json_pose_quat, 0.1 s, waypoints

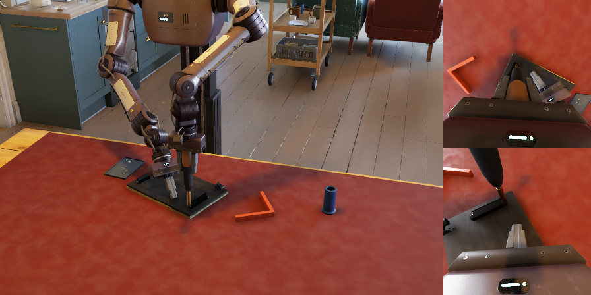R 516 124 31, 46 46 -76, 71 -71 0, 0. L 551 194 166, 1 0 -100, 0 -100 0, 34. Base. Camera 1922 746 1007, -85 -27 -46, -30 95 -1
{"right": {"position": [0.516, 0.124, 0.031], "rotation": [0.132, -0.866, -0.360, -0.320], "gripper": 0.000}, "left": {"position": [0.551, 0.194, 0.166], "rotation": [0.000, -1.000, -0.001, -0.003], "gripper": 0.034}, "base": [0.000, 0.000, 0.000]}

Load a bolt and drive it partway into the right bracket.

{"right": {"position": [0.516, 0.124, 0.025], "rotation": [0.130, -0.868, -0.361, -0.316]}, "left": {"position": [0.551, 0.194, 0.164], "rotation": [-0.005, -1.000, -0.004, -0.003], "gripper": 0.000}}
